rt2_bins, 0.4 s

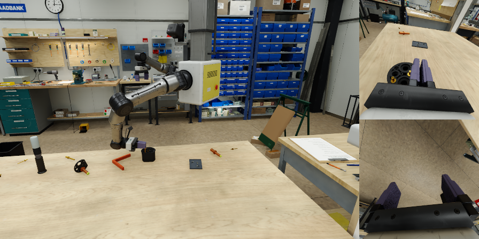R 516 40 470, 0 0 -100, 0 100 0, 94. L 167 427 118, -86 -49 -10, -50 87 -1, 4. Base. Camera -691 1305 689, 53 -79 -32, -83 -55 -1

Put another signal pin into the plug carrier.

0 128 128 128 128 128 128 0 128 128 120 128 128 128 255 128 128 128
